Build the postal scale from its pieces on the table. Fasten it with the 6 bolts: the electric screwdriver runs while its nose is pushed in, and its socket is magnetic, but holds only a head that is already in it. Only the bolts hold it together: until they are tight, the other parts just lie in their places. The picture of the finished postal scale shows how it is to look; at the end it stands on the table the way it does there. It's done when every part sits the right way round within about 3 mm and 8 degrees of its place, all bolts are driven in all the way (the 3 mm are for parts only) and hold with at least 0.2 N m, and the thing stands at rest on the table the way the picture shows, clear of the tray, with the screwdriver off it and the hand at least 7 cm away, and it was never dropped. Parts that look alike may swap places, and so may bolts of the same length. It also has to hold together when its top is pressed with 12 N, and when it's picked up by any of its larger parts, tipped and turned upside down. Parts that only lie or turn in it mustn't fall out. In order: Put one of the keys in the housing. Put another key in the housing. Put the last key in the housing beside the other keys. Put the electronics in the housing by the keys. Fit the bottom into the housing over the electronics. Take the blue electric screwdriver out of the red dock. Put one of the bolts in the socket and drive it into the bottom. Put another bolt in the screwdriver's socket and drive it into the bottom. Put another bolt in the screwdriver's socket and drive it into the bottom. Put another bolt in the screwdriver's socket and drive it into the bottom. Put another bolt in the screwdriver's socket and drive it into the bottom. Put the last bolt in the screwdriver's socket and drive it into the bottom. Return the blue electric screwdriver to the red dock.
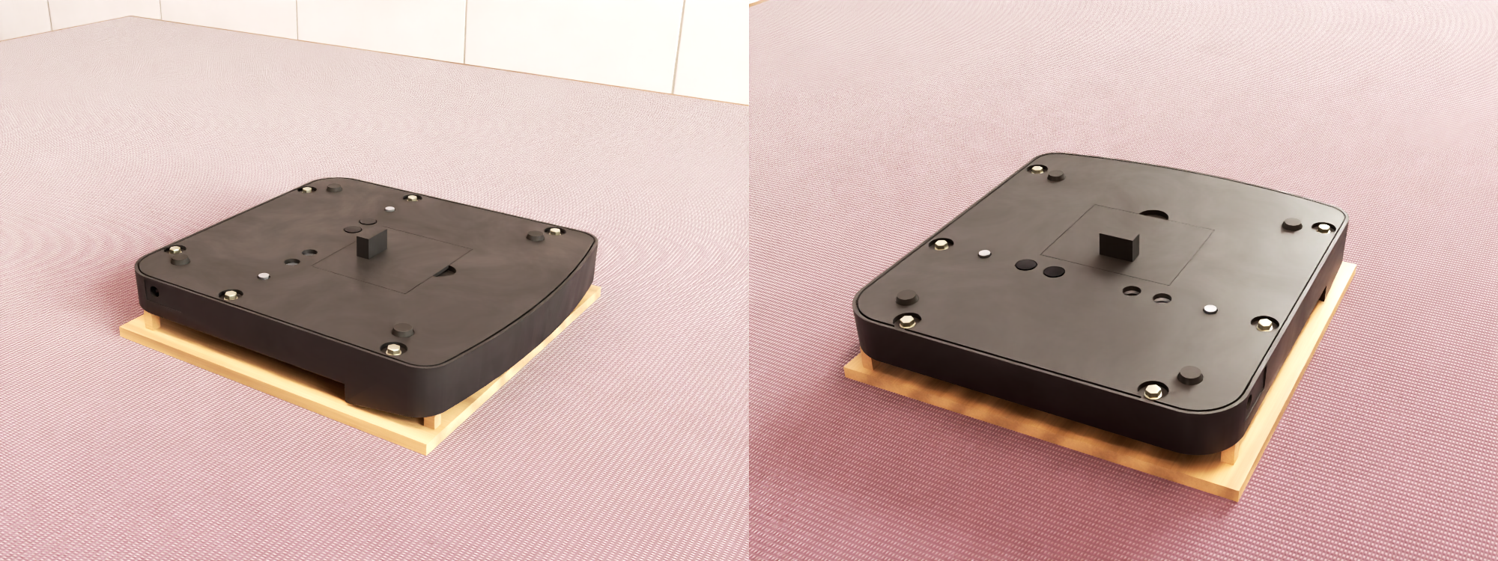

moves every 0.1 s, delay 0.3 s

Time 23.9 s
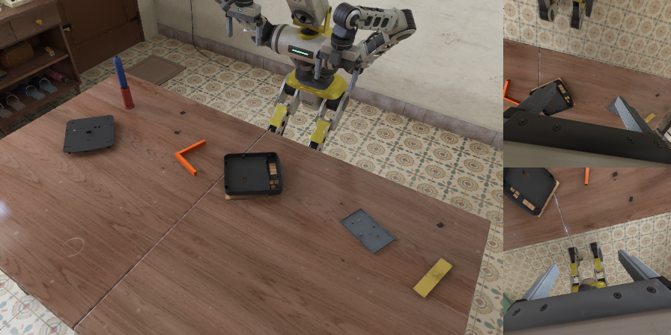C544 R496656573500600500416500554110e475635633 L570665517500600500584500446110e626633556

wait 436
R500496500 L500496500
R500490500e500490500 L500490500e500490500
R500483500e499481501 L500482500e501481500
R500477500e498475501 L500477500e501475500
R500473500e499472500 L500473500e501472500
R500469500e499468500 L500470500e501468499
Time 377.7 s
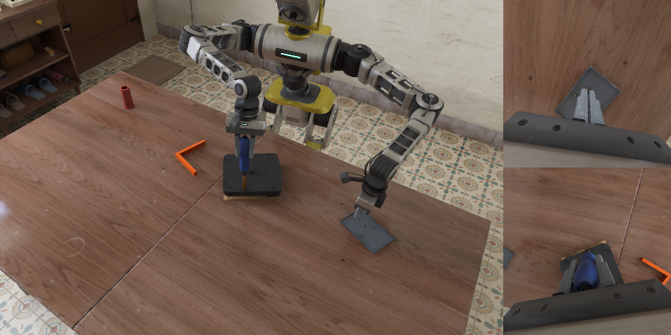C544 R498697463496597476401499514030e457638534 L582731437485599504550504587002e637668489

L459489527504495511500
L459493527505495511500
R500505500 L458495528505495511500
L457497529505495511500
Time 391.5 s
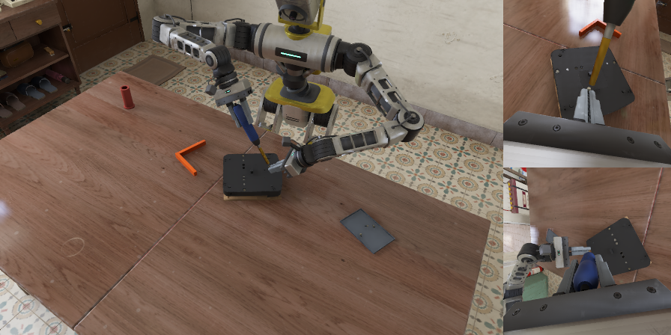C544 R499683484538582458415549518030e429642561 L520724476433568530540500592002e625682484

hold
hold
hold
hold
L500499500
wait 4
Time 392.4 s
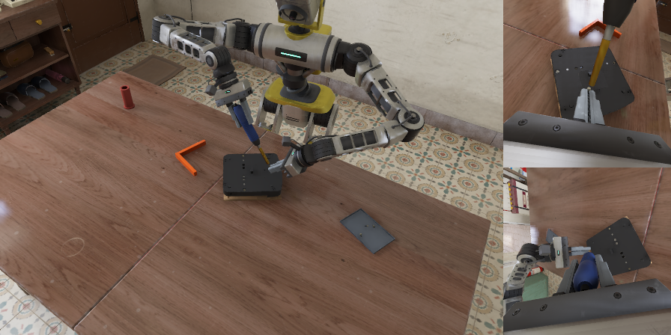C544 R499683484538582458415549518030e429642561 L520723476433568529540500592002e625682484

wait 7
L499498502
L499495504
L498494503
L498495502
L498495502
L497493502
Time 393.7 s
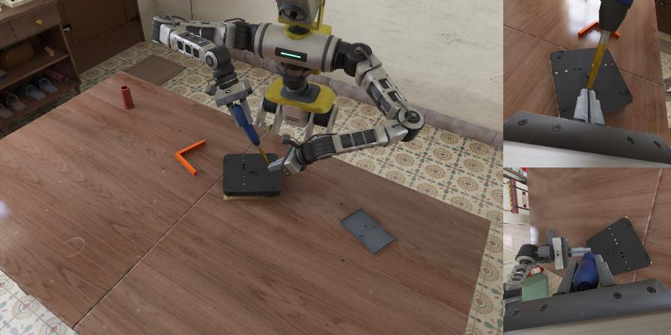C544 R499683485538582458415549518030e429642561 L519722477433568529540500592002e625681484

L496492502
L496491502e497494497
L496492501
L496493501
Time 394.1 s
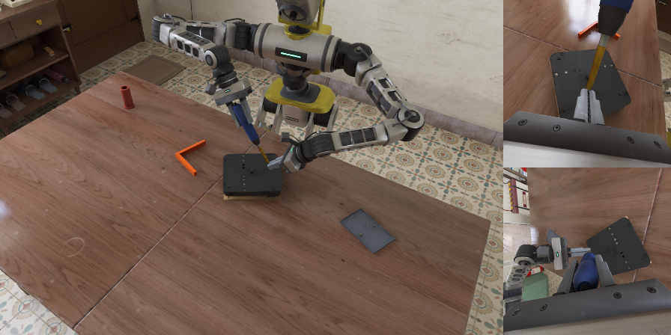C544 R499682485539582458415549518030e429642561 L519720478434569529540500592002e624680484

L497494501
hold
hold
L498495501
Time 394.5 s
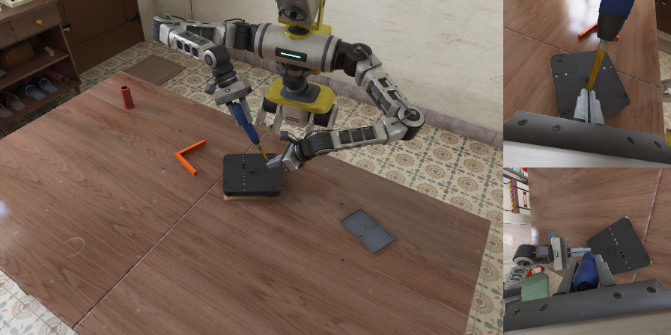C544 R499682485539582458415549518030e429642561 L518719478434569529540500592001e624679483

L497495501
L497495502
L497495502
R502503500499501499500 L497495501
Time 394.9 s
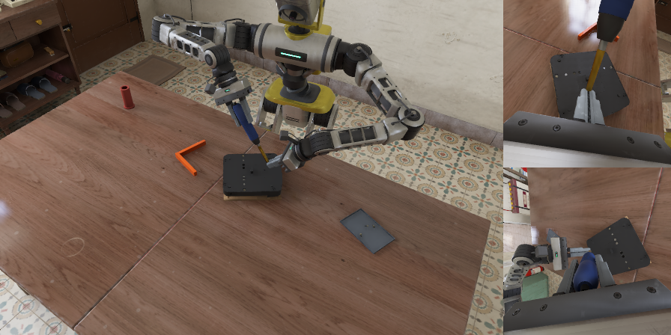C544 R498682485539582458415549518030e429642561 L518719478434569529540500592002e624679483

hold
R502504499
hold
R502503499
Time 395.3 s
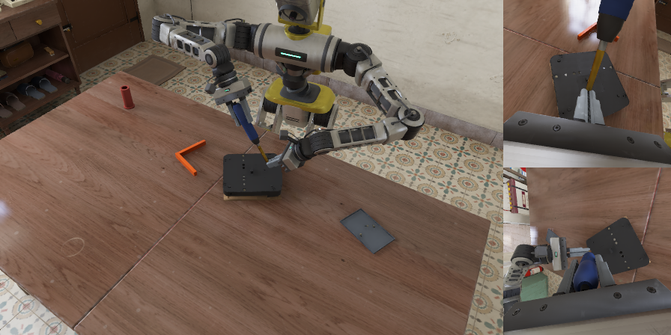C544 R498682485538582458415549518030e429642562 L518719478434569529540500592001e624679483

hold
hold
hold
L496496502
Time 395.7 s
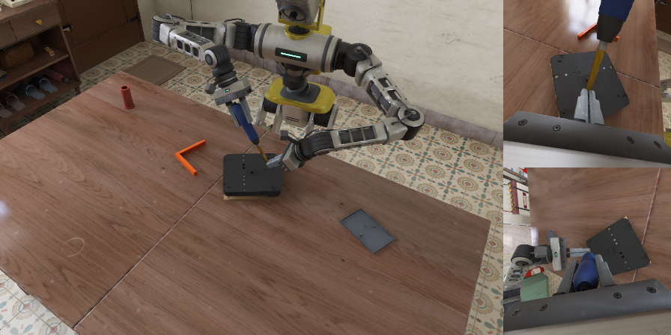C544 R498682485537583458414548519030e429641562 L518719478434569530540499591000e623679483

R500499500500500500500 L500500500500500500500
hold
hold
hold
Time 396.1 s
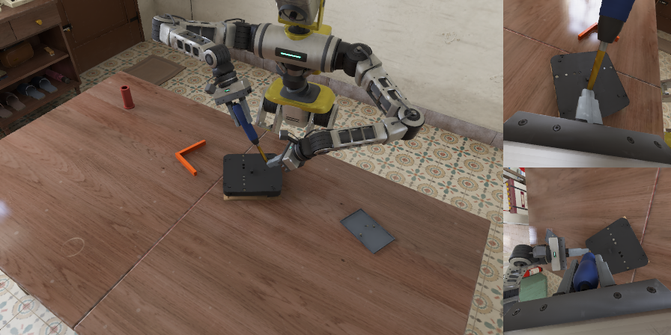C544 R498682485537583459414548519030e430641561 L518719477435570529540500592000e623678483

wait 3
L501502500500500501500
L503505499500500502500
L505506498500500502500
L505505498
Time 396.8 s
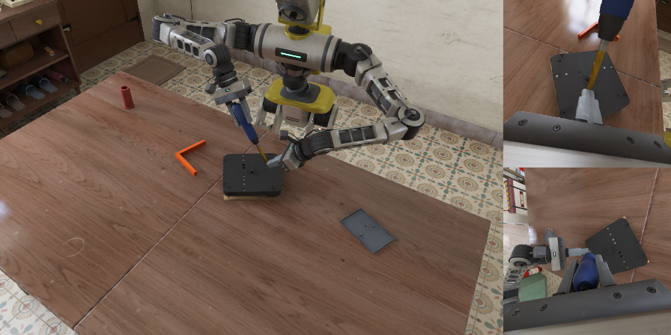C544 R498682485537583459414547519030e430641561 L519719478434570529540500592000e624679483

L504504498
L503504498
L502503499
hold
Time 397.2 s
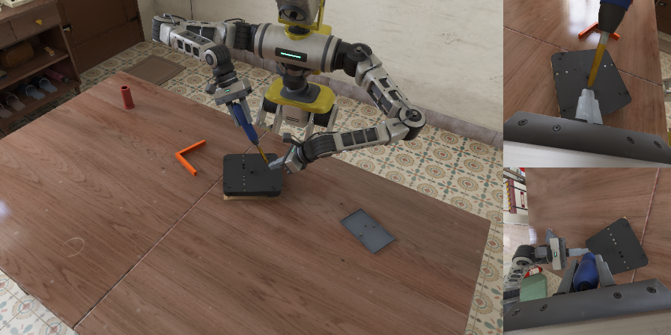C544 R498682485537583459414548519030e430641561 L520721477433568529540501592000e626680484

hold
hold
hold
hold
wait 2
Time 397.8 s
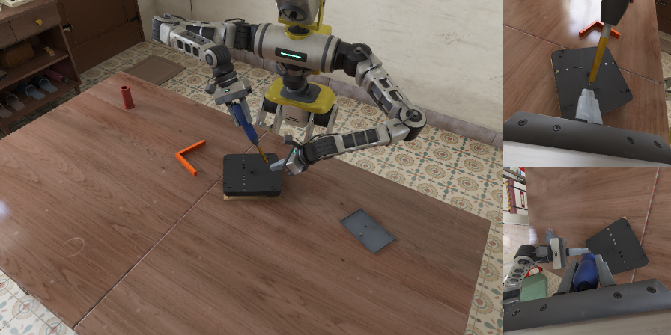C544 R498682485537583459414548519030e430641561 L521722476433568529540501592000e626680484

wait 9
L501500500
R499497501 L507501498501499500500
R498495502 L516502494502498498514
R496494503500500501500 L527502488506492492506
R494495504501501503500 L536502482511484486504
R490499507503501506500 L542502478514478482500
R487504510504501509500 L544502476514474480504
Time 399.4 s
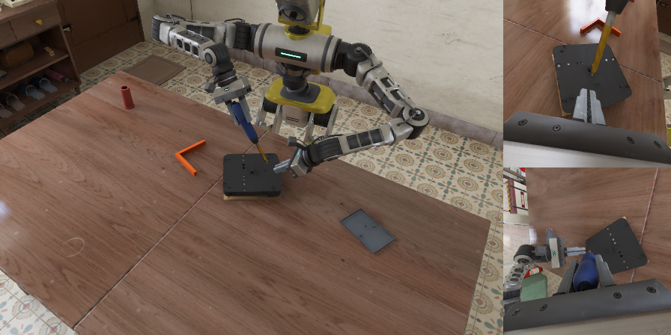C544 R497681485537583459414547519030e429641562 L528723474435570528535494594005e630679486

R484507512505502512500 L544503475513472480500
R483507513506503513500 L544504476511471481503
R483508512507502513500 L543506477510470481500
R482508511506502513500 L542508477509469482500
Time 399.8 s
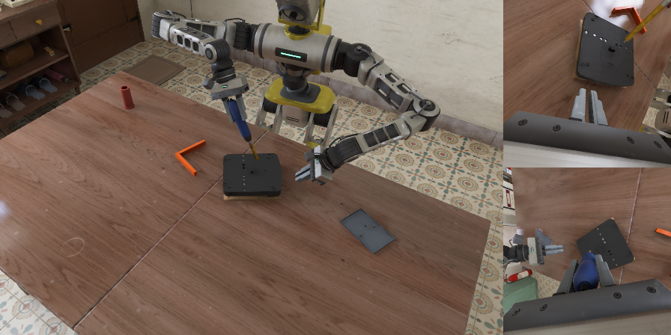C544 R491682489524590463409534523030e430638563 L547724464447582522493470595008e637673489

R483507511506502512500 L541510476508469483500
R486505510505502511500 L542510475507469483500e503492502
R488505508504501509500 L543512477507469483500
R490505507504501507500 L544514478506468483500
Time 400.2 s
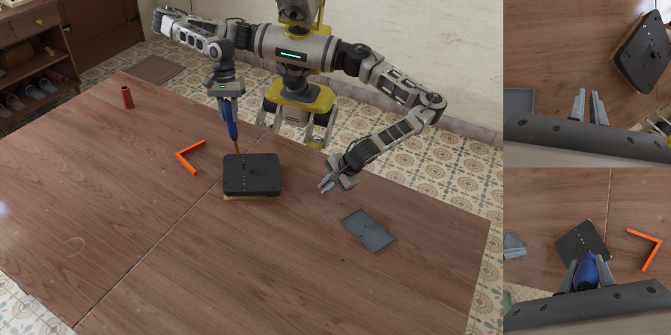C544 R484686494505596471405513529030e431635562 L565727453463592513443466575011e641669492

R494505505 L543516479503467484500
R498502502 L541514479500467485500
R499501501500500501500 L539513480499468486500
R500500500 L537512481498470488500
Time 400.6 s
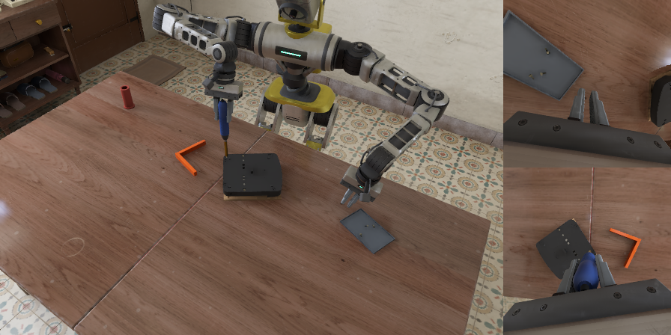C544 R480689497494597477405501531030e432632561 L584733443482598507409480536011e642668492

L528511486498478491500
L517508491498487495500
L507505496499494497500
L502502499
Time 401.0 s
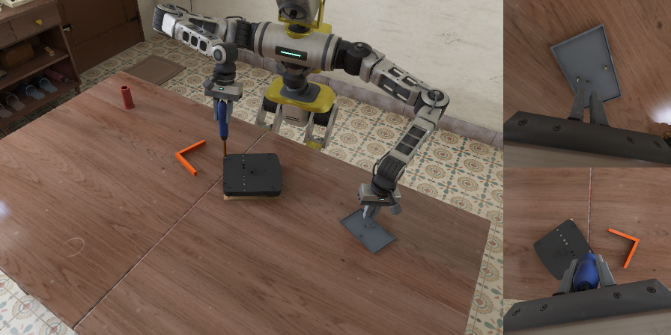C544 R480689497493597477405500531030e432633561 L601739435498600501400498492011e642668493

hold
hold
hold
hold
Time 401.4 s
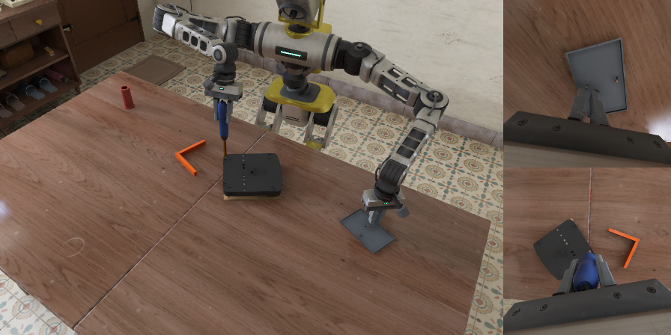C544 R480689497493597477405501531030e432633561 L602740435500600500401500489011e642669492

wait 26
R500502502 L500502501500491500500
R500505504 L499506502500480500500
R500506504 L498509503500476500500
R500505502 L497509503500478500500
R500504501 L499509502500485500500
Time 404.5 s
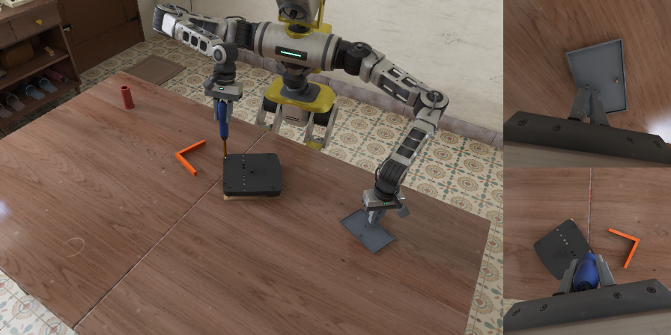C544 R480690498493597477405501531030e432633562 L602740435500600500402500479011e642669492

R500504501 L500508501500493500500
R500504500 L500506501
R500504500
R500504500
